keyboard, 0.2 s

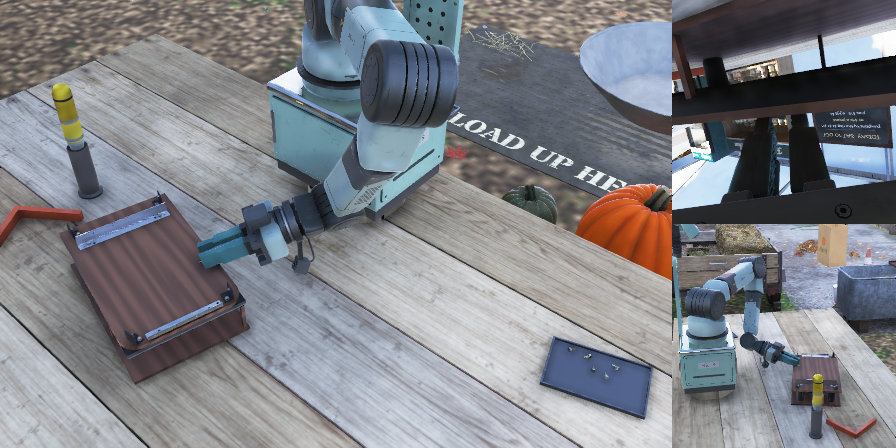R -214 780 826, -94 24 -25, 26 0 -96, 14. Camera 871, -1 66 75, 100 1 0

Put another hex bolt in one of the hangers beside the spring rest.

-
